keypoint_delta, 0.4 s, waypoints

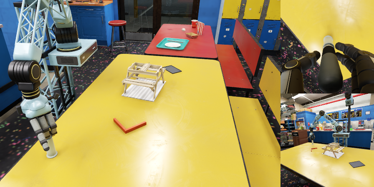R -422 589 721, 0 100 0, 68 0 -74, 38, tips 0 -32 176, 30 30 178, 0 30 178, -30 125 157. Base. Camera 729, 0 49 87, 100 1 0

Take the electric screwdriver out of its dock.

R499501500509500493495499508t500509500i500492500m500498500r500500500 B500500500
